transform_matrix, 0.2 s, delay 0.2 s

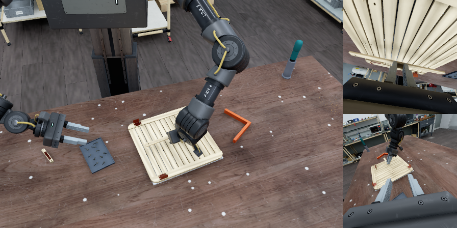R 470 -46 206, 0 92 -38, 100 0 0, 43. L 370 276 72, -58 -22 -79, 37 -93 -1, 17. Base. Camera 1105 216 1007, -67 4 -74, 5 100 1
right matrix: 0.001 1.000 0.000 0.470 0.381 0.000 0.925 -0.046 0.925 -0.001 -0.381 0.206; gripper: 0.043
left matrix: 0.725 0.375 -0.578 0.370 0.303 -0.927 -0.221 0.276 -0.618 -0.015 -0.786 0.072; gripper: 0.017
base: 0.000 0.000 0.000

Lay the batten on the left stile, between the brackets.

right matrix: 0.000 1.000 0.000 0.470 0.380 0.000 0.925 -0.046 0.925 0.000 -0.380 0.207
left matrix: 0.731 0.369 -0.574 0.370 0.290 -0.929 -0.229 0.270 -0.618 0.001 -0.787 0.042; gripper: 0.000
